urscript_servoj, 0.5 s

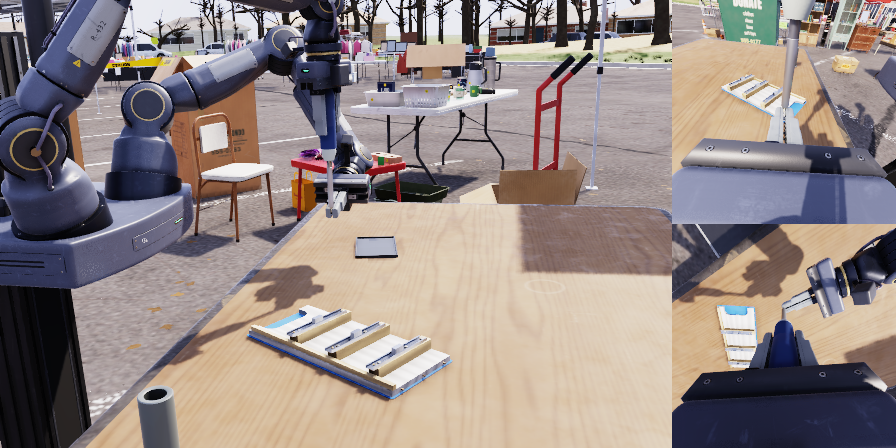R joints -44 49 -12 66 -8 76 61, 492 80 1079, 2 -1 -100, 39 92 0, 30. L joints 27 59 13 89 46 64 38, 492 92 914, -1 -97 -25, -100 1 0, 2. Torso joints 552. Base. Camera 775 -1106 1231, -22 94 -27, 98 22 -4
servoj([-0.7740, 0.8609, -0.2095, 1.1501, -0.1416, 1.3263, 1.0688]) # right
rq_move(184) # right
servoj([0.4772, 1.0362, 0.2268, 1.5562, 0.8001, 1.1136, 0.6703]) # left
rq_move(251) # left
set_torso([0.552])
set_base([0.000, 0.000, 0.0000])

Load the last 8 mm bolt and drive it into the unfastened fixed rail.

servoj([-0.7077, 0.8573, -0.0748, 1.1460, -0.2430, 1.3379, 0.5181]) # right
rq_move(255) # right
servoj([0.4784, 1.0363, 0.2277, 1.5552, 0.8007, 1.1176, 0.6699]) # left
rq_move(248) # left
set_base([0.000, 0.000, -0.0002])
